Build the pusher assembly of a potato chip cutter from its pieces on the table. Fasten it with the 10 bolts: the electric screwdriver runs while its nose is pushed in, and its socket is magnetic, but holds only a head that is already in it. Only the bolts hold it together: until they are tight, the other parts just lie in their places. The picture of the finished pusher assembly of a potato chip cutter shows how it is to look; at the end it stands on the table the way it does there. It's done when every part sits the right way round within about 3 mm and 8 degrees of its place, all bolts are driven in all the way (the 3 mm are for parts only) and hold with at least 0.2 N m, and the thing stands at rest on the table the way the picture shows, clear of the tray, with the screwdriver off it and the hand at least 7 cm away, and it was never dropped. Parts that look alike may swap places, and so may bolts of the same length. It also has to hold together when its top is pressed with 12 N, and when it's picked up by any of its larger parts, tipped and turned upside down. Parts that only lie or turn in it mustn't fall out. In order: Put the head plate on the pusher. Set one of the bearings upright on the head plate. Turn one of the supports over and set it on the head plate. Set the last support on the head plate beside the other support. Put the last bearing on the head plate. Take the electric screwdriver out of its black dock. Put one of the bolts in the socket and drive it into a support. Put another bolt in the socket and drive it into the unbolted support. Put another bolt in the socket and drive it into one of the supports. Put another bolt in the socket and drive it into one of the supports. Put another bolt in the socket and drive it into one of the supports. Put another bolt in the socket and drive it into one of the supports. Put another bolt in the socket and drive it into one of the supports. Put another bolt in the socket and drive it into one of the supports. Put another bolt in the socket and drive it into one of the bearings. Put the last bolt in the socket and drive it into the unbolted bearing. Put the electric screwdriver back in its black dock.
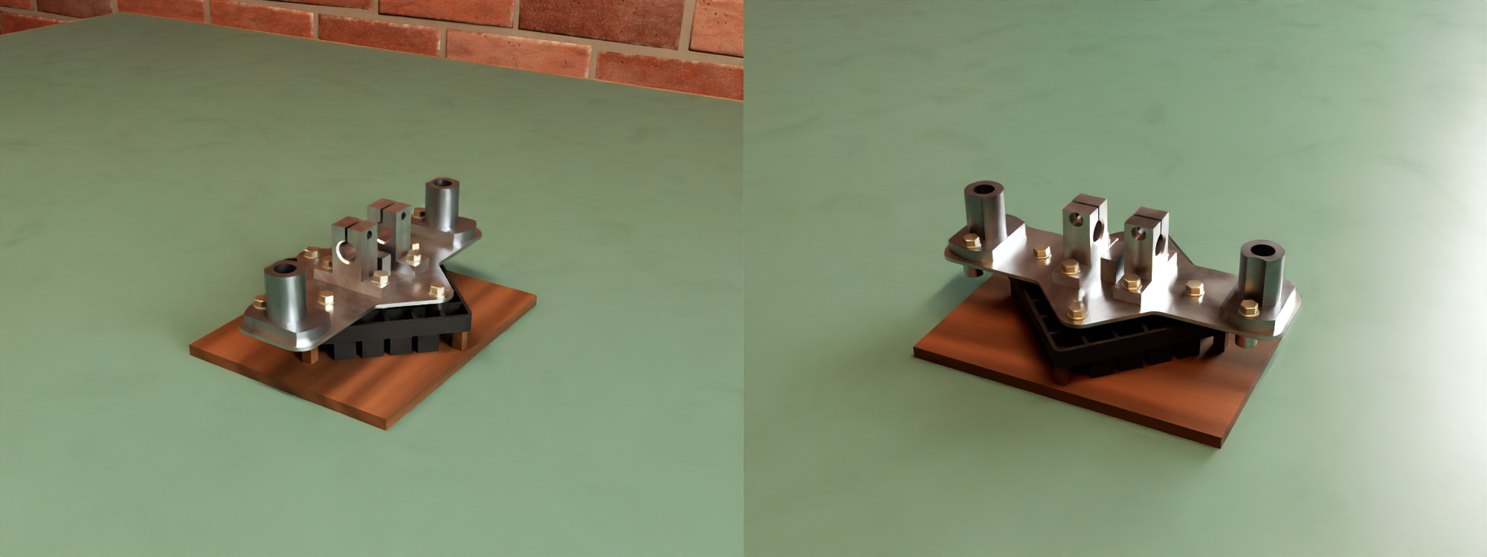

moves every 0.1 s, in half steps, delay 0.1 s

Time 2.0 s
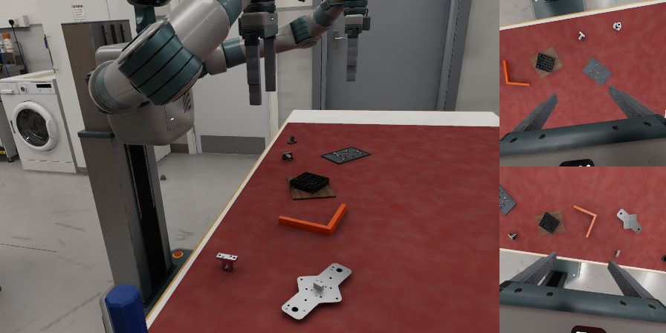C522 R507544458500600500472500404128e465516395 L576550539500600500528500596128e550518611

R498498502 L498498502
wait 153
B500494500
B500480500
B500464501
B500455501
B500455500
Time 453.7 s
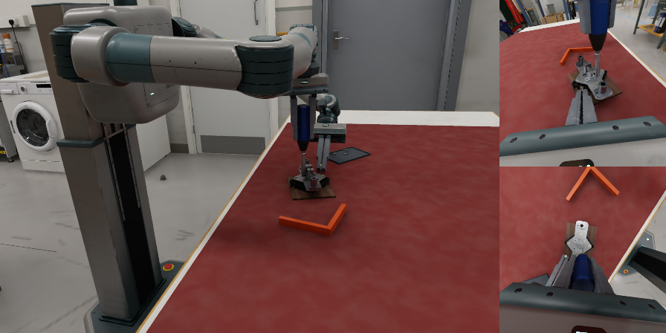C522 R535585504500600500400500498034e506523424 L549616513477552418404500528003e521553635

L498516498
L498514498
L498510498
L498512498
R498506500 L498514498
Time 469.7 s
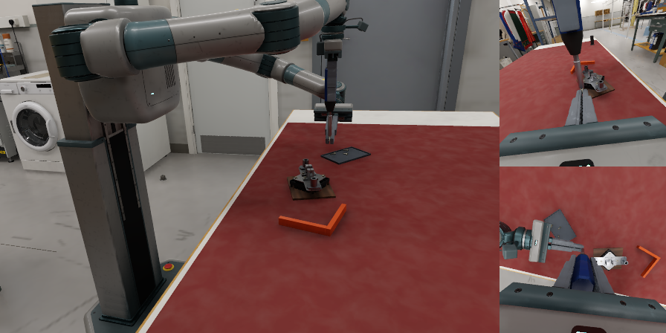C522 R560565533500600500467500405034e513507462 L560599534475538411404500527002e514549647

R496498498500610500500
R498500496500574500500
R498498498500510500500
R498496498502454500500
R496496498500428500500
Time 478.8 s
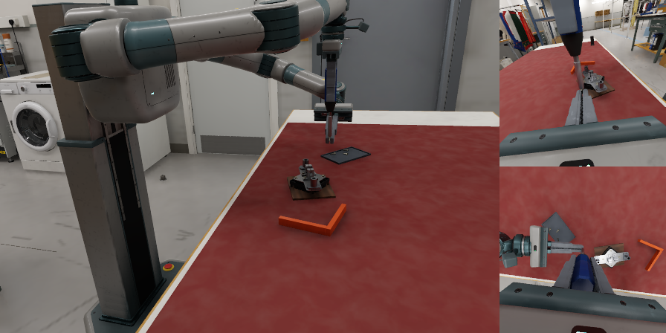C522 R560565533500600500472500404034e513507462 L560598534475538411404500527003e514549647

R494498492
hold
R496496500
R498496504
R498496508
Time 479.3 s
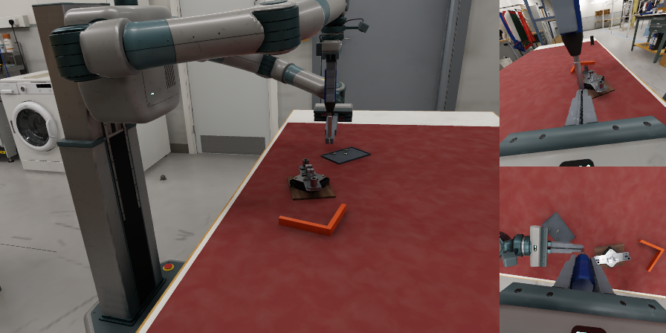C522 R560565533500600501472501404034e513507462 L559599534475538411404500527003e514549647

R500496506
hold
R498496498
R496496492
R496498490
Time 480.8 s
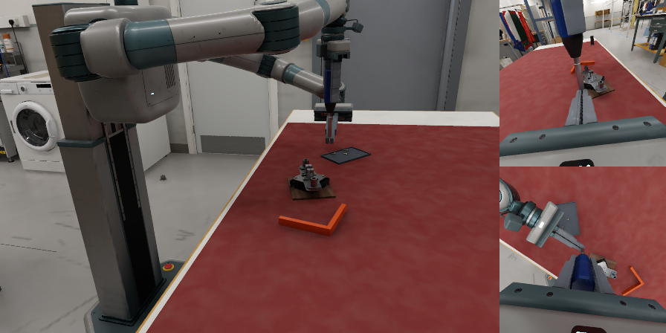C522 R560566533499600500528500404034e513507463 L560598534475538411404500527000e514549647

R498494498502578500500
R498496496502594500500
R496496498500604500500
R496496498500608498500
R496494500500608498500
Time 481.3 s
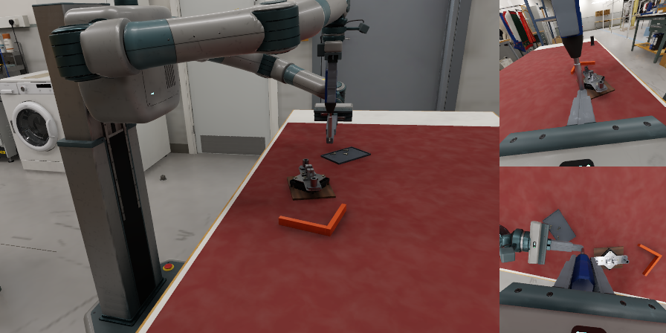C522 R560566533499600500464500407034e513507462 L560598534475538411404500527001e514549647

R496494498502590500500
R498494498500530500500
R498496498500470498500
R498494500502432500500
R498494500502430500500
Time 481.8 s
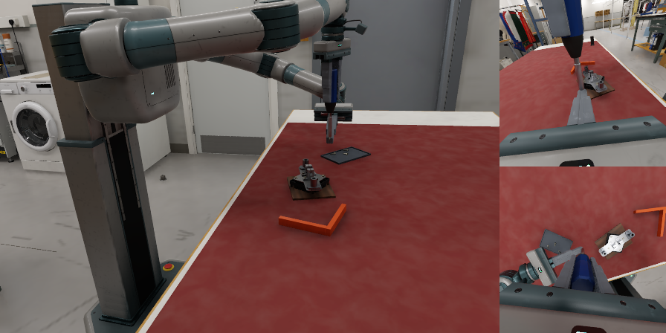C522 R560566533500600500438500421034e513507462 L560598534475538411404500527000e514549647

R498494500502454500500
hold
hold
hold
hold
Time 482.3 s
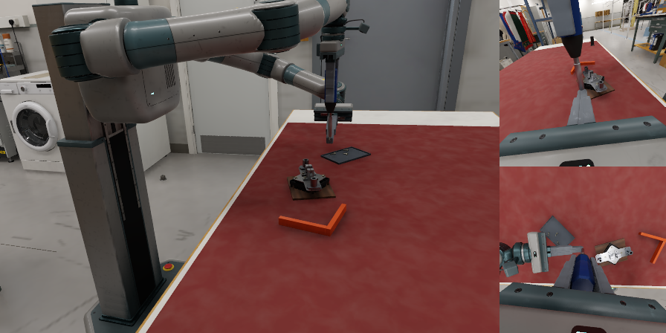C522 R560566533499600501461500408034e513507462 L560598534475538411404500527000e514549647

hold
hold
R496496498
hold
hold
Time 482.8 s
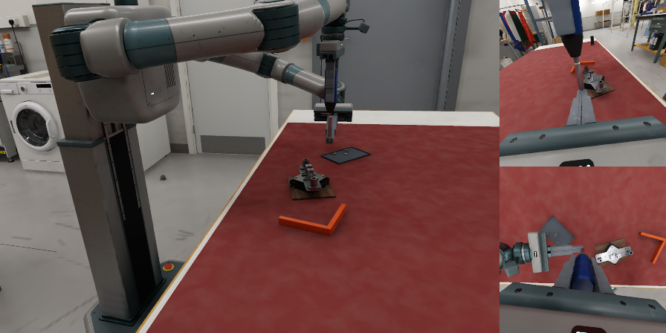C522 R560566533500600501461501408034e513507462 L560598534475538411404500527000e514549647

R496496498500500500500
hold
hold
hold
hold
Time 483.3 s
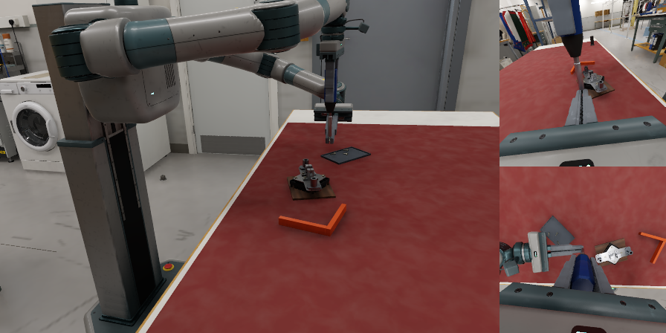C522 R560566533500600501461501408034e513507462 L560598534475538411404500527003e514549647

L498498498500500500515
L498498498500500500510
hold
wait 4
L498498502
R498492498 L498500506
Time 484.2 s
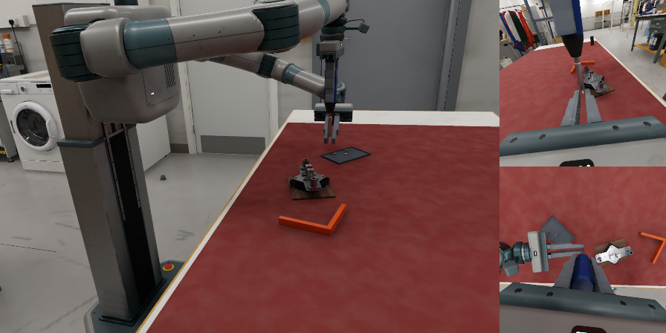C522 R560566533500600501461501408034e513507462 L560598534475538411404500527013e514549647

R496486496500504500500 L502502516504500500500
R492480490500510500500 L507504526508498502500
R485482476500522500500 L513508536518496506500
R481486463500534500500 L515514540530492511540
R479494451500546500500 L519520537544490515540
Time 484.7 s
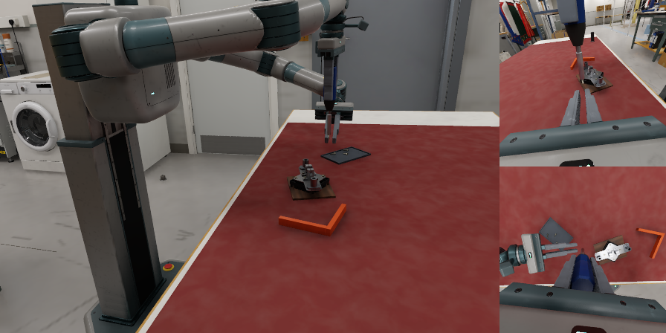C522 R558563530500600501450500413034e513506458 L562600540475545414403494525013e514546648

R474502443500552500500e496514444 L519522533555486519540
R472508441500556500500 L521522531561482518514e537442479
R472508439500558500500 L523520533564478516500
R472506441500558500500 L523514533564476514500
R470508439500558502500 L523514535564474512500
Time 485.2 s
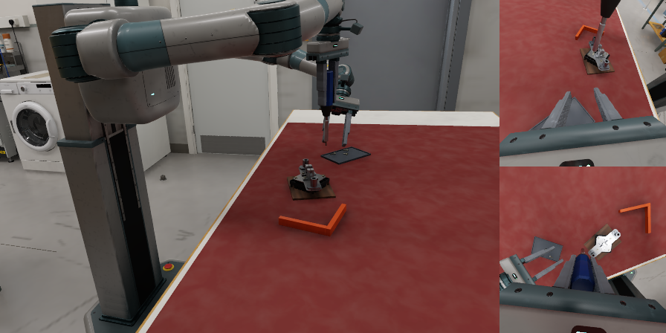C522 R553565517501600501418501443034e511508443 L567606548477576439404473503055e521533644

R470508439500558502500 L523512535564472510500
R470508439500558502500 L523510535564470508500
R470508439500554500500 L523512535564468504500
R470506439500548500500 L523514537562468500500
R472504445500540500500 L523518537562468498500
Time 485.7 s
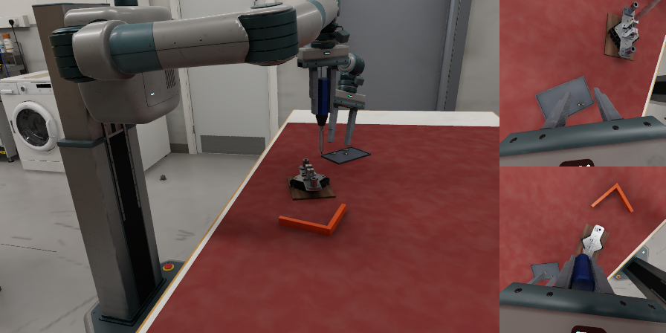C522 R547568503500600500402501483034e507510428 L573609556482596477409474467055e530523634

R477504453500532500500 L523518537560466496500
R483502466500520500500 L521518533556470492500e540478421
R489502480500510502500e496510486 L517516530548474493500
R494498492 L511510520536482493500
R494500496500502500500 L504508514522488495500
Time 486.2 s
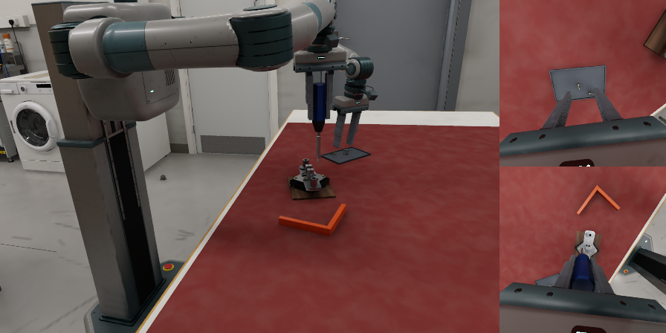C522 R544570496500600500400500498034e505511421 L578613563486598512419496442055e538518619

hold
L498498502504498498500
R498494500 L498496498
hold
hold
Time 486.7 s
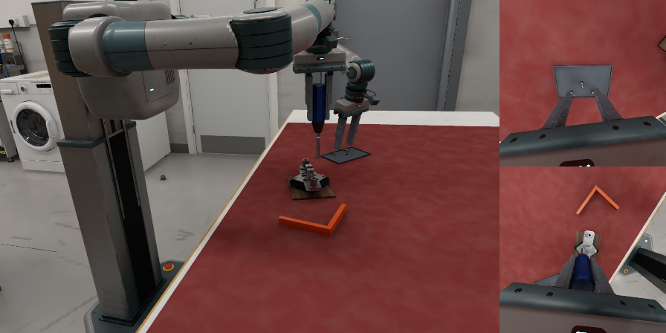C522 R544570496500600500400500499034e505511421 L578614564487598517420500440055e539518617

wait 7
R496496498
R496498498
R494506496
R494514496
R494524496
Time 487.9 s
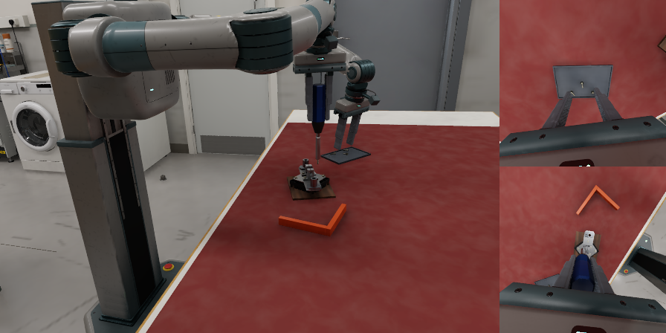C522 R544571496500600500400500499034e504512421 L578614564487598517420500440055e539518617

R496530498
R496532498
R496528498
R496520498
R496510498
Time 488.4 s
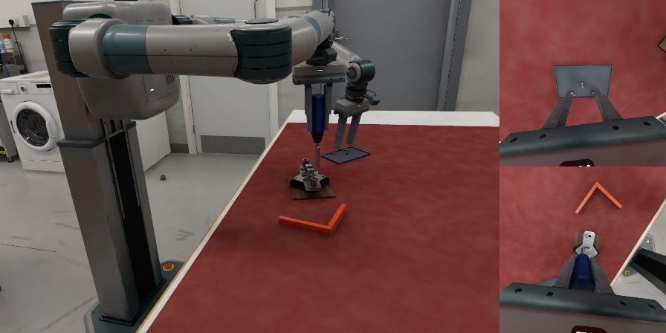C522 R543578496500600500400500499034e504516420 L578614564487598517420500440055e539518617

hold
hold
R498496500
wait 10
R496496498
R496498498
R494500498
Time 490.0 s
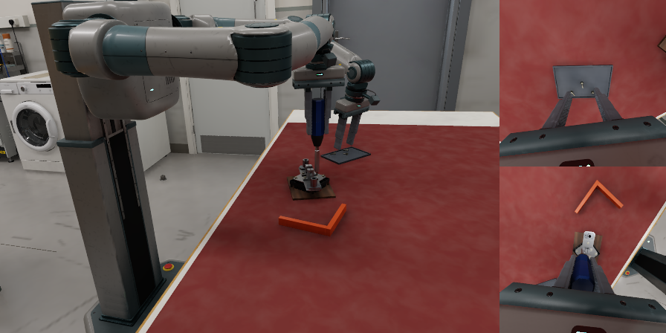C522 R543579496500600500400500499034e504517420 L578614564487598517420500440055e539518617

hold
R494500498
R496500498
hold
R498500498
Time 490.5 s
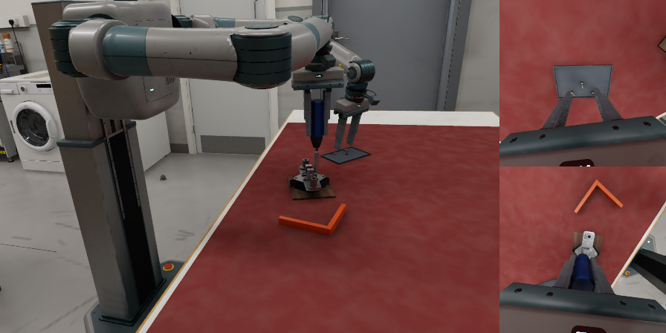C522 R543580496500600500400500499034e504518420 L578614564487598517420500440055e539518617

R500500500
hold
R500500502498500500500
R496498502
R494498502500500500500
R492498500
